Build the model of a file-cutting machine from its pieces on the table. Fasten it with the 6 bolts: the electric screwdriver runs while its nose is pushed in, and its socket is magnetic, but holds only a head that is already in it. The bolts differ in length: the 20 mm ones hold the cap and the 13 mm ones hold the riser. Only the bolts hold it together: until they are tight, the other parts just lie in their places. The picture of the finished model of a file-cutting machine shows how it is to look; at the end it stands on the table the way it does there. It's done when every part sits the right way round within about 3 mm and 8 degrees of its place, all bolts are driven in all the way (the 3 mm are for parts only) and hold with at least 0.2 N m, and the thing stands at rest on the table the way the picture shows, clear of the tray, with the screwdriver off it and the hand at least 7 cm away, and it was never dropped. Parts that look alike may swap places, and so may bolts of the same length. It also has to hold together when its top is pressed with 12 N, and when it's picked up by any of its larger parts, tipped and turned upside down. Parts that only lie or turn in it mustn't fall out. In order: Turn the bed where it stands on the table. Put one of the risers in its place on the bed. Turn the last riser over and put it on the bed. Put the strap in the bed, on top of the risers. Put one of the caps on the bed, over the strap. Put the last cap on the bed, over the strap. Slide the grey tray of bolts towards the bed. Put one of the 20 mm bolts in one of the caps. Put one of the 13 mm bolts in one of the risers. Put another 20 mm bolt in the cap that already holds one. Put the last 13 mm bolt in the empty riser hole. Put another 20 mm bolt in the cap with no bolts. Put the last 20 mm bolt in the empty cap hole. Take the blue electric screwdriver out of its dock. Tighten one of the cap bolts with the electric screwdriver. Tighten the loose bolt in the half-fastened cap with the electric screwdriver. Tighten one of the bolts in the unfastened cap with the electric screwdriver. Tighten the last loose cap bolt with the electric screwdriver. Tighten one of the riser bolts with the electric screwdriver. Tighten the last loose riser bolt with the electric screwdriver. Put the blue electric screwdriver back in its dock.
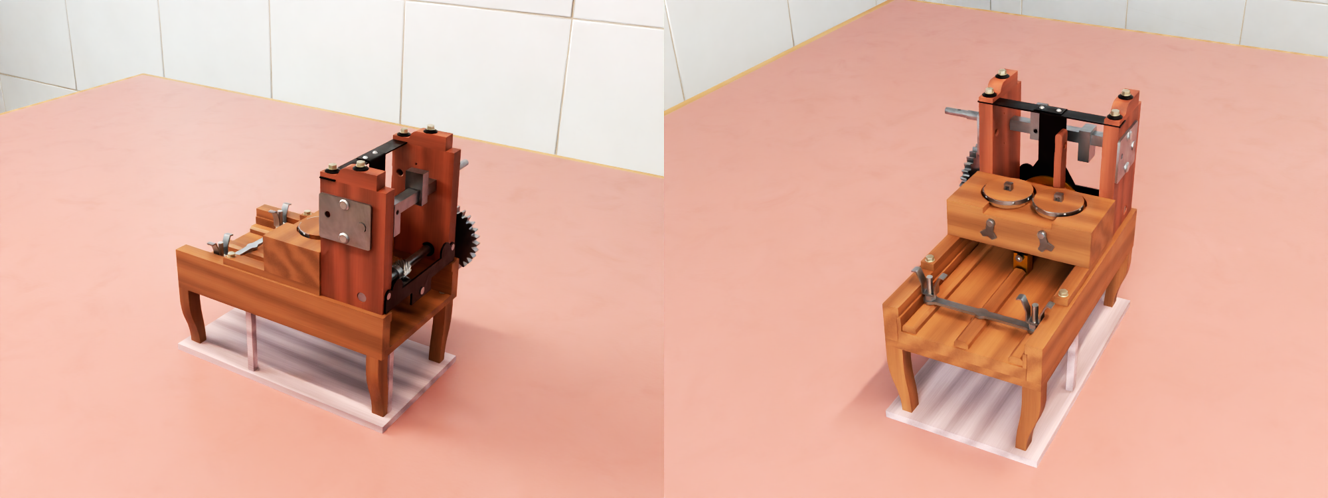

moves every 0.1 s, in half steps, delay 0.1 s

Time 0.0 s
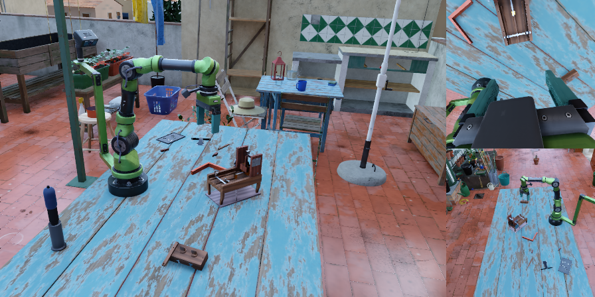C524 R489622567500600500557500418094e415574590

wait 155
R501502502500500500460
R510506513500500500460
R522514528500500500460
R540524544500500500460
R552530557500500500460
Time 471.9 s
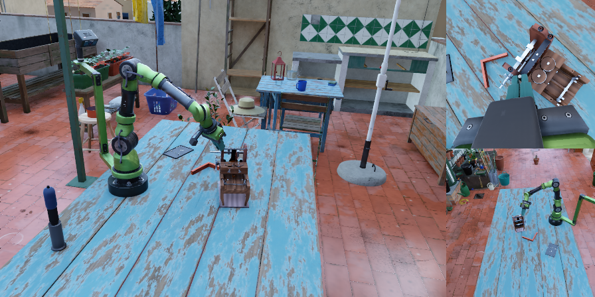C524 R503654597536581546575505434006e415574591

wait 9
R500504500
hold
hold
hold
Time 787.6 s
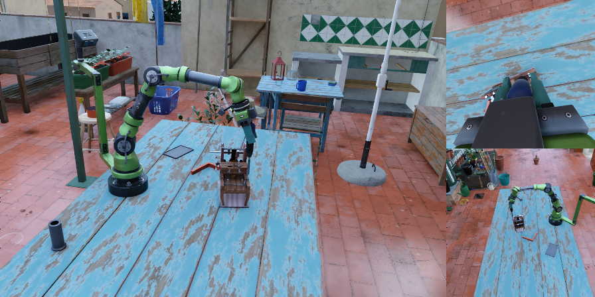C524 R533636574537593492479500402039e436580596

hold
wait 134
R498500501
R496504502501498502500
R496506502
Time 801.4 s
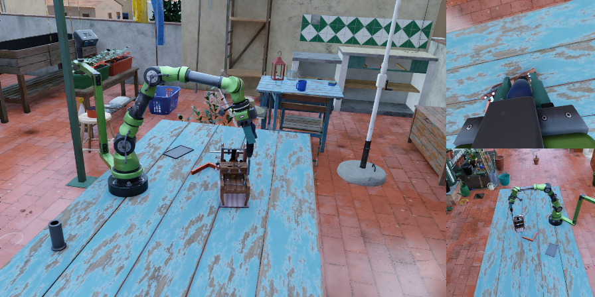C524 R533636574537593492479500402039e436580596

R498508501
R498508501500498500500
R499508503
R500504500
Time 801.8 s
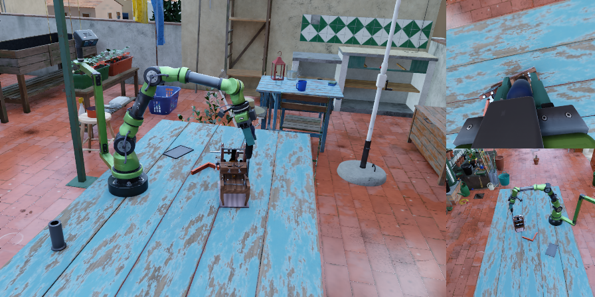C524 R533638575536593493481500402039e436580596

R500502500
hold
hold
R500504500
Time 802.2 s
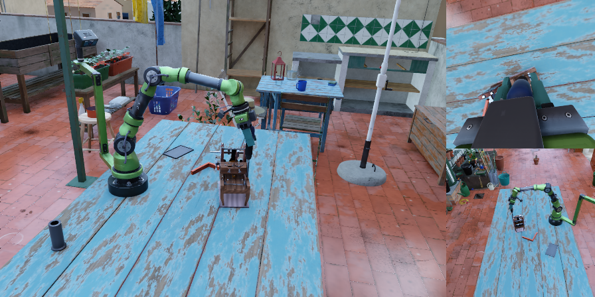C524 R533638575536593493481500402039e436580596

hold
R500506500
R500508500
R500508500
R500510500
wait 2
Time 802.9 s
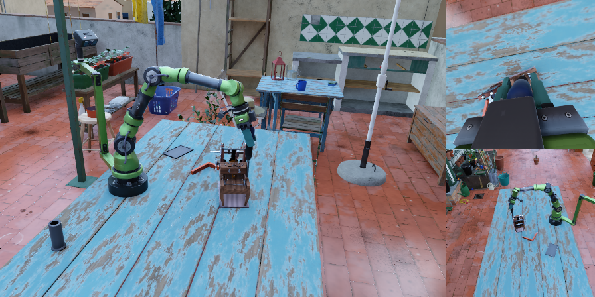C524 R533639575537593493481500402039e436580596

hold
hold
hold
hold
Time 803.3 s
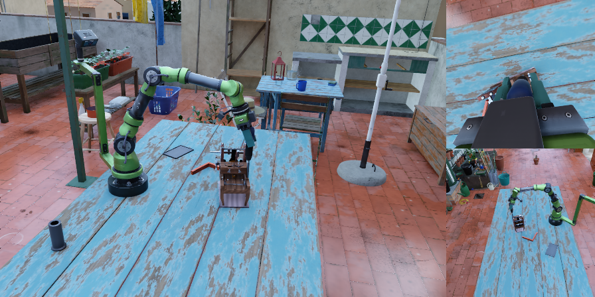C524 R533639575537593493481500402039e436580596

hold
hold
hold
hold
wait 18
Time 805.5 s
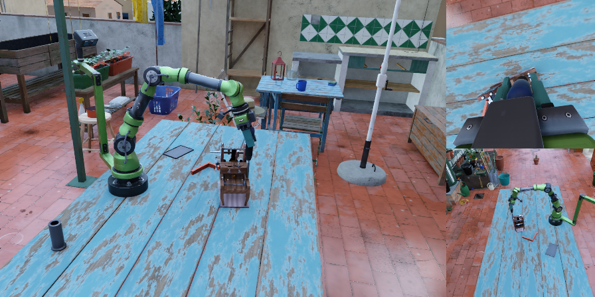C524 R533639575537593493481500402039e436580596

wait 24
R499508503
R499510503
R498510501
R498512501
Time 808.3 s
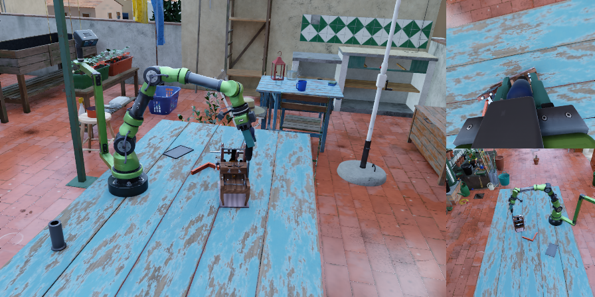C524 R533639575537593493481500402039e436580596

hold
R499512503
hold
R501514502
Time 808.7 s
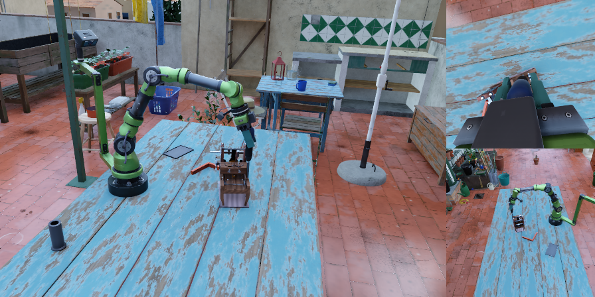C524 R533640575537593493481500402039e436580596

hold
R498514501
hold
hold
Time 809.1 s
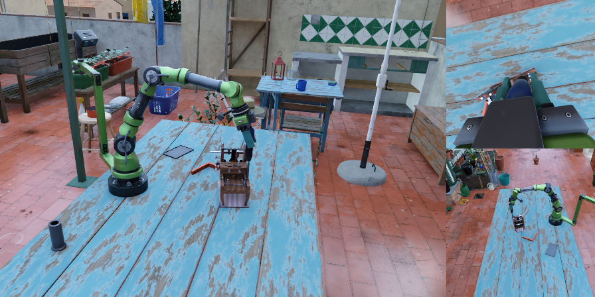C524 R533640575537593493481500402039e436580596

R501516502
hold
hold
hold
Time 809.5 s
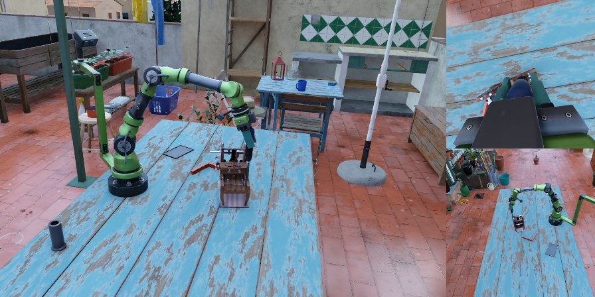C524 R533640575537593493481500402039e436580596

hold
hold
hold
hold
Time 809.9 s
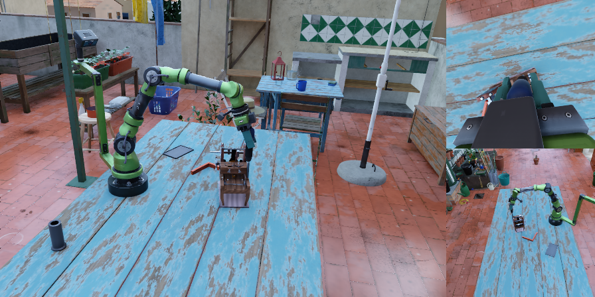C524 R533640575537593493481500402039e436580596

hold
hold
hold
hold
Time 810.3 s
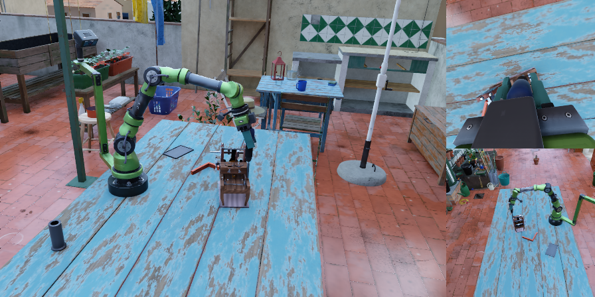C524 R533640575537593493481500402039e436580596

hold
R498514501
hold
hold
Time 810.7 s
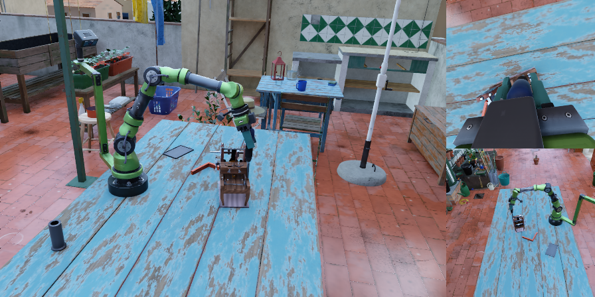C524 R533641575537593493481500402039e436580596

hold
hold
R499514503
hold
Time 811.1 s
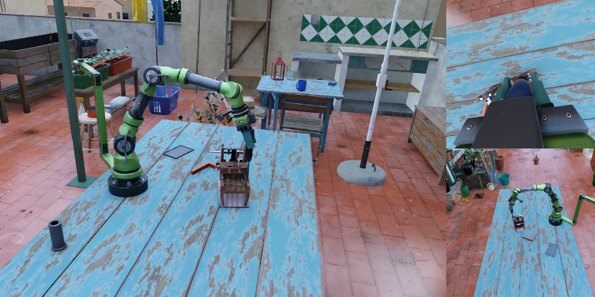C524 R533641575537593493481500402039e436580596

hold
R500516500
hold
hold
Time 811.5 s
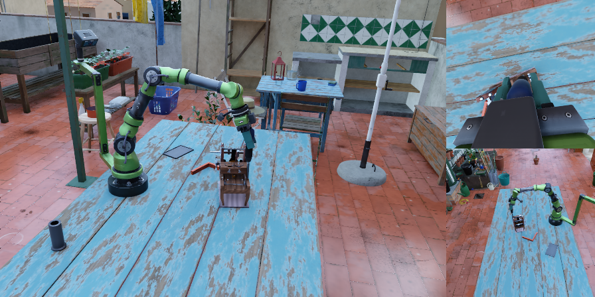C524 R533641575537593493481500402039e436580596

R499514503
hold
hold
hold
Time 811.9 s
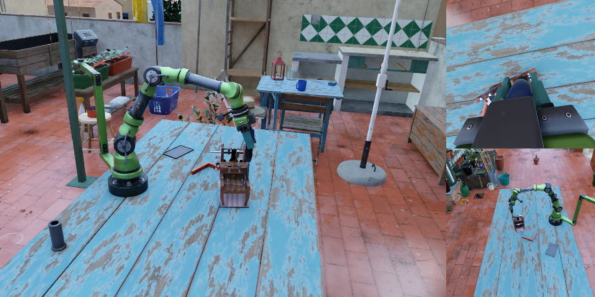C524 R533641575537593493481500402039e436580596

R498516501
hold
hold
hold
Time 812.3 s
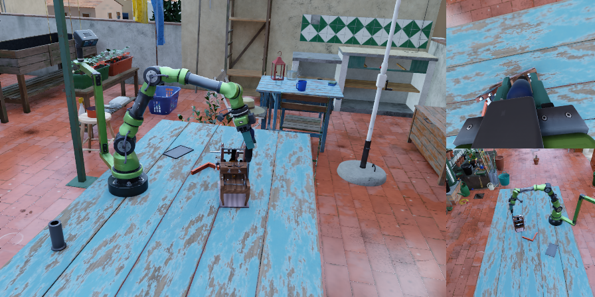C524 R533641575537593493481500402039e436580596

hold
hold
hold
hold
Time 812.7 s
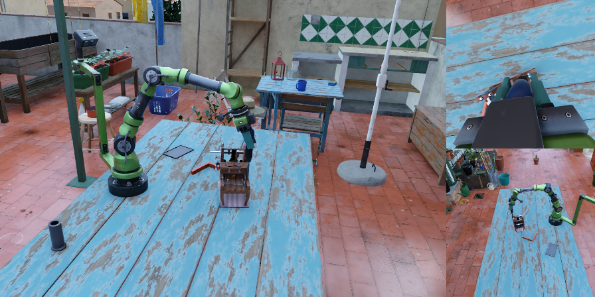C524 R533641575537593493481500402039e436580596

hold
hold
hold
hold
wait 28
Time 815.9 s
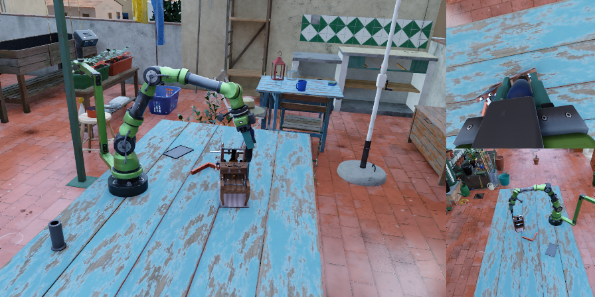C524 R533641575537593493481500402039e436580596

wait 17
R499514503
R499498503
R496476502500500500500
R477468501500494500500
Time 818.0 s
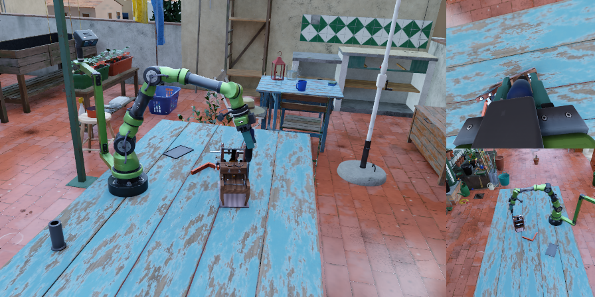C524 R533640575537593493481500402039e436580596

R452462498501486502500
R431474496501480502500
R419486497500474500500
R421494498500474500500
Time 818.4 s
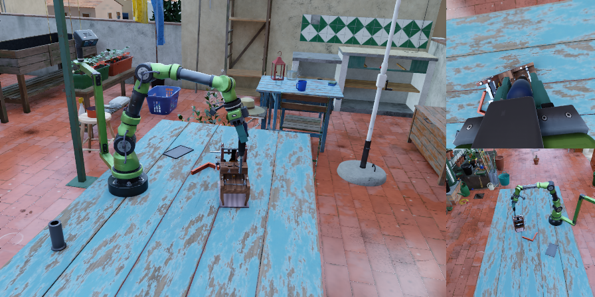C524 R523634575537593496490500400039e426576595

R430500499501478502500
R450506499501486502500
R472510501500494500500
R487508501
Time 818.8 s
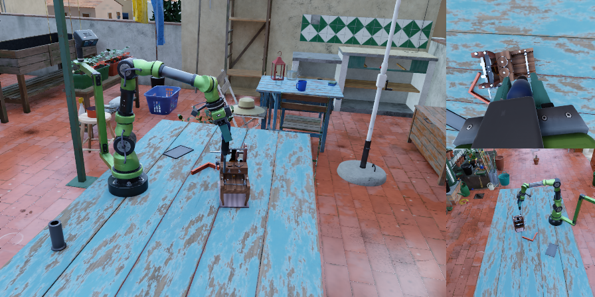C524 R508634574537593503507500400039e412573592

hold
hold
R500498500
hold
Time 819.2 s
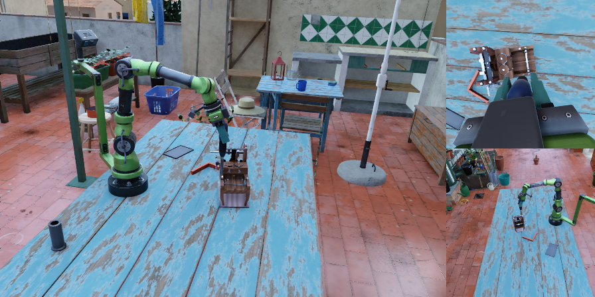C524 R507636575537593503507500400039e410573592

hold
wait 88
R500500500
R500504500
R502508499500502500500
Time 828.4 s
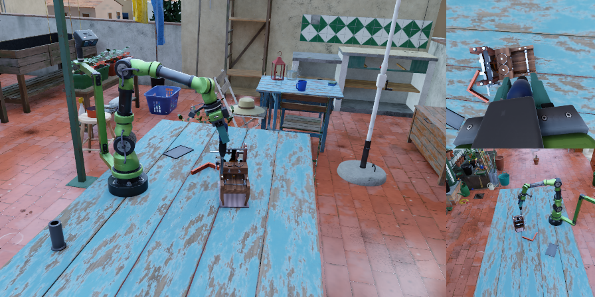C524 R507636575537593503507500400039e410573592

R502508499500504500500
R503506501
R503506501
R500504500
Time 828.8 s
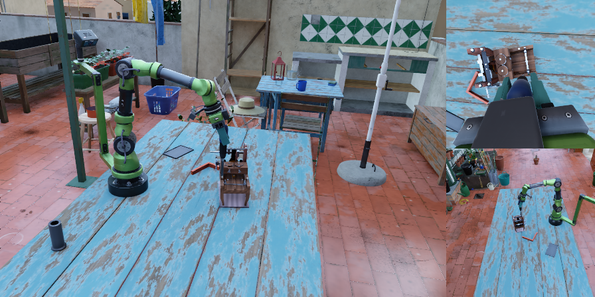C524 R507638575537593502505500400039e411573592

R498502501
hold
R500504500
hold
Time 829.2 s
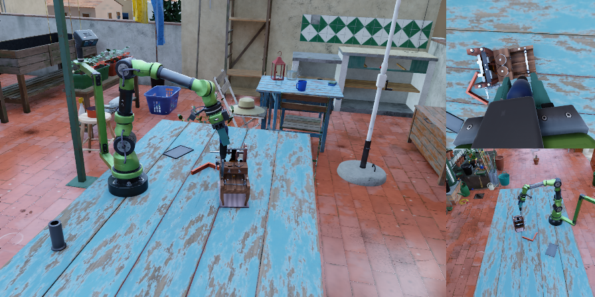C524 R507638575538593502505500400039e411573592

hold
R498506501
R498508501
R498508501
R500508500
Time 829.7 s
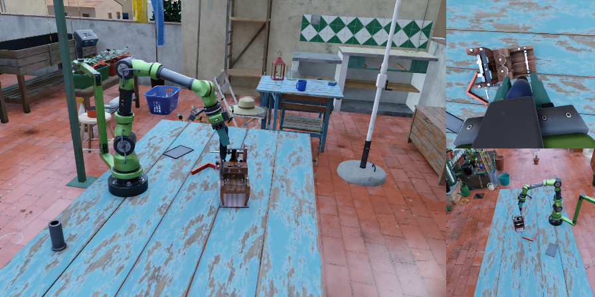C524 R507639575538592502505500400039e411573592

hold
R498508501
hold
hold
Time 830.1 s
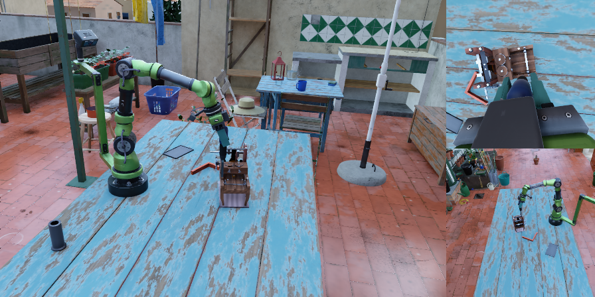C524 R507639574538593502505500400039e411573592

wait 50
R501508502
R501510502
R501510502
R500510500
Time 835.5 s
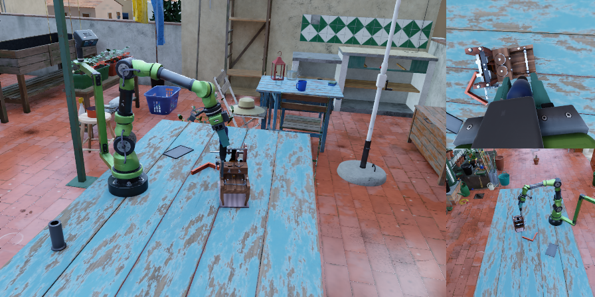C524 R507640574538593502505500400039e411573592

R500510500
R498512501
hold
R501512502
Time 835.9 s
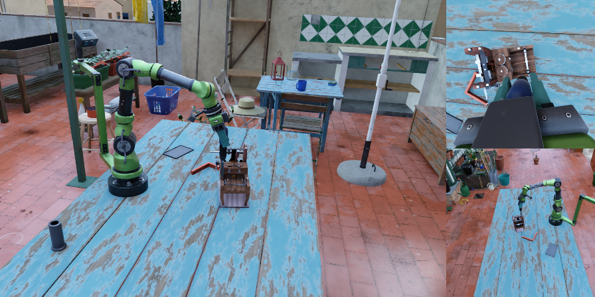C524 R507640574538593502505500400039e411573592

R501512502
hold
hold
hold
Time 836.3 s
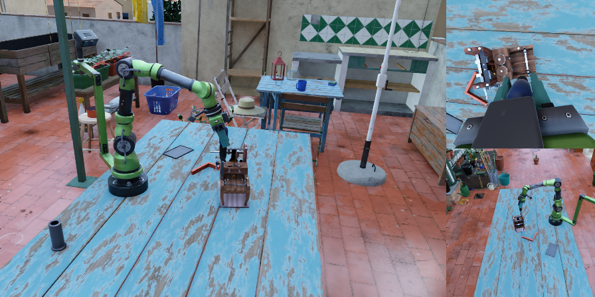C524 R507640574538593502505500400039e411573592

R500514500
hold
hold
hold
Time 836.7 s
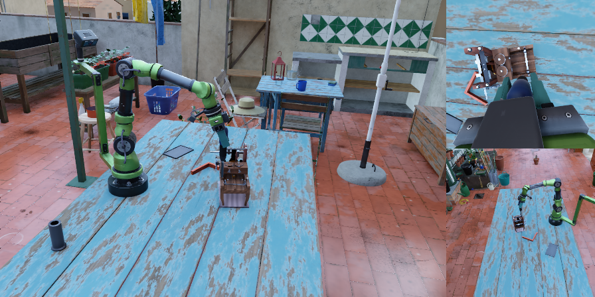C524 R507640574538593502506500400039e411573592

hold
hold
hold
hold
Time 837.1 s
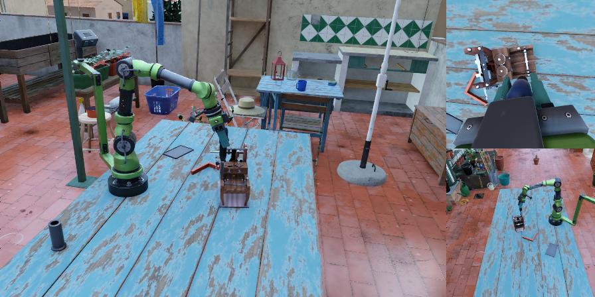C524 R507640574538593502505500400039e411573592

hold
hold
hold
hold
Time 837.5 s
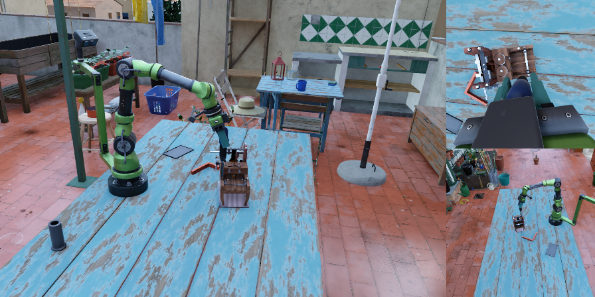C524 R507640574538593502505500400039e411573592

hold
R499512503
hold
hold
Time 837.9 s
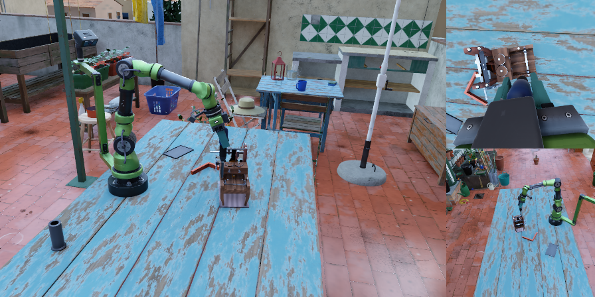C524 R507641574538593502505500400039e411573592

hold
R500512500
hold
hold
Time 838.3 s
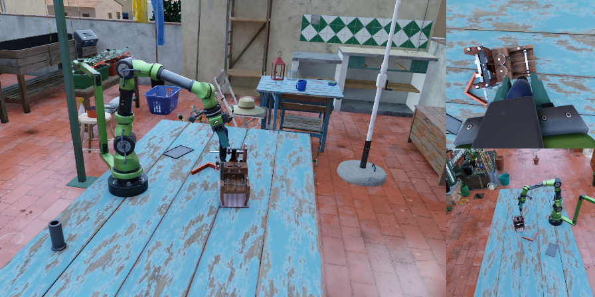C524 R507641574538593502505500400039e411573592

R501514502
hold
R499512503
hold
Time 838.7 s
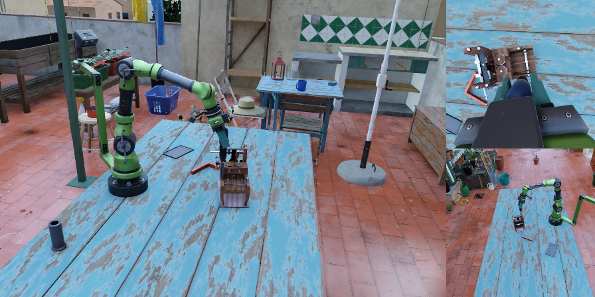C524 R507641574538593502505500400039e412573592

hold
hold
hold
hold
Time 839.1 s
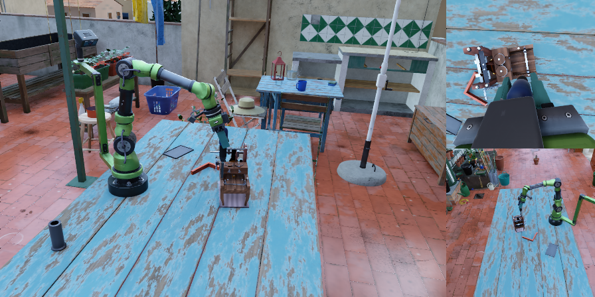C524 R507641574538593502505499400039e411573592

hold
R500510500
hold
hold
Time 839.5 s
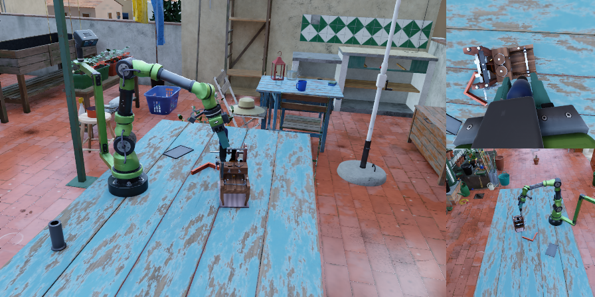C524 R507641574538593502505499400039e411573592

R501512502
hold
hold
R498512501
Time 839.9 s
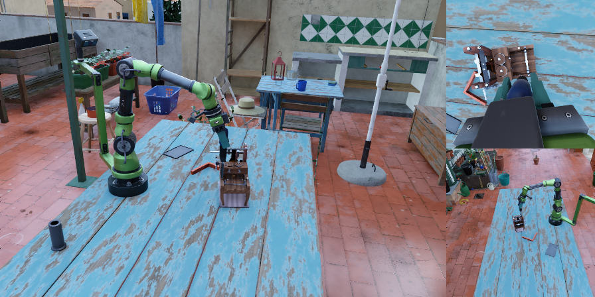C524 R507641574538593502506499400039e412573592

hold
hold
hold
hold
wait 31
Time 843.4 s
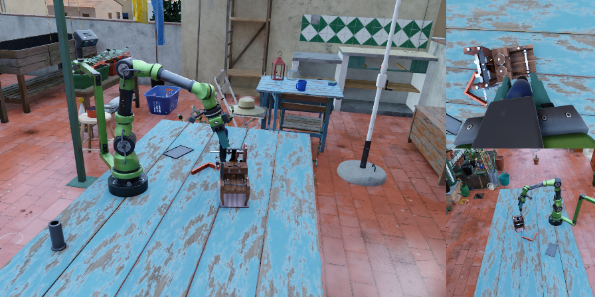C524 R507641574538593502505500400039e411573592

hold
hold
hold
hold
hold
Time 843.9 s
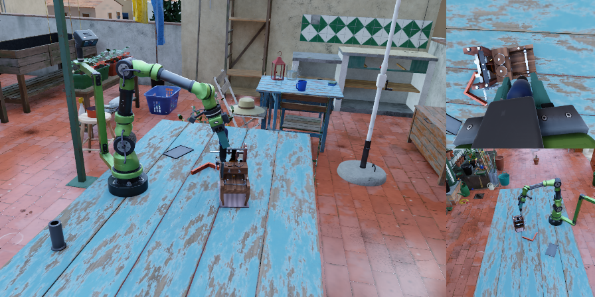C524 R507641574538593502505500400039e411573592

hold
hold
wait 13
R500504500
R498482501
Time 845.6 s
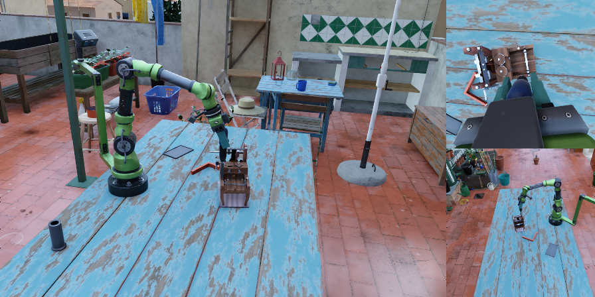C524 R507641574538593502505500400039e411573592

R497454499500502500500
R497426499500504500500
R493416494500506500500
R473420481500514500500
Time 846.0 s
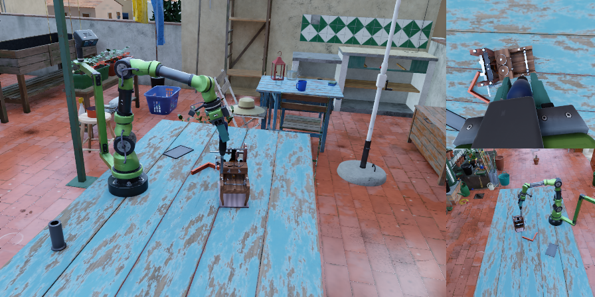C524 R507632574538593501504500400039e410573592

R449432467499522498500
R430454456499528498500
R417474450500534500500
R414486449501536502500
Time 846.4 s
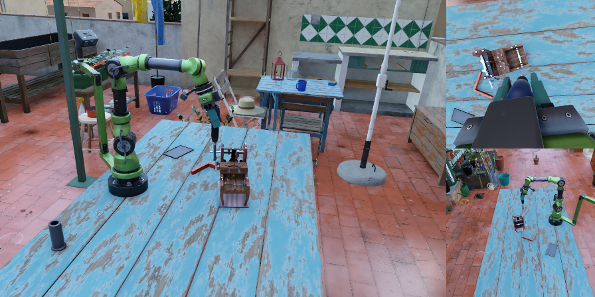C524 R496618568538592495489499401039e400573591

R414490449501534502500
R413490447501534502500
R412492445500536500500
R412494445500536500500
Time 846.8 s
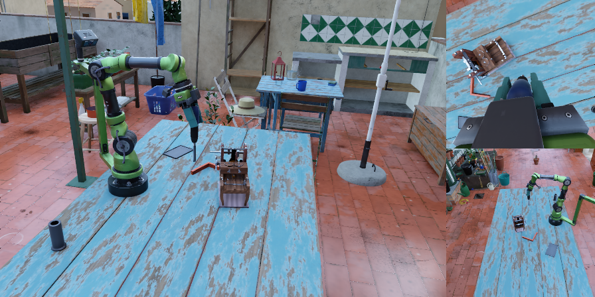C524 R477615557535593486463500407039e385575591

R412496445501536502500
R412498445501536502500
R412498445500536500500
R412496445500536500500
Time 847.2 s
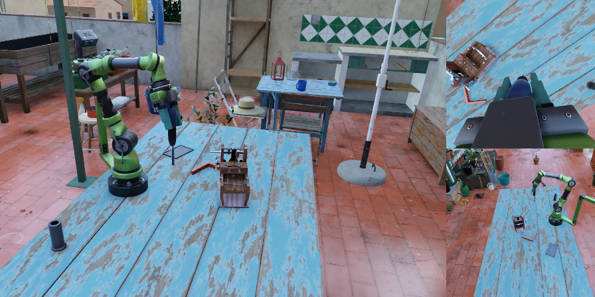C524 R458614545530593477439500421039e374578594

R412496445499536503500
R414498443499536503500
R414500443500536500500
R412500443500536500500
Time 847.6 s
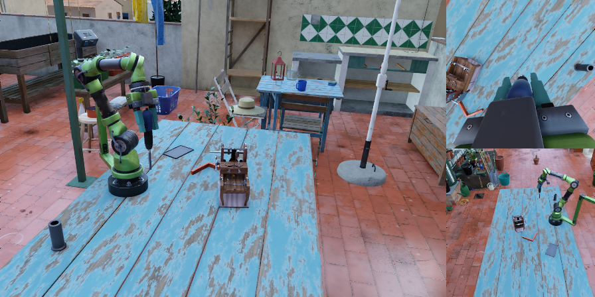C524 R438614532522593470420499440039e369580599

R410498444500536500500e491506504
R411500442500536500500
R414502443501534502500e502498499
R411504442501534502500
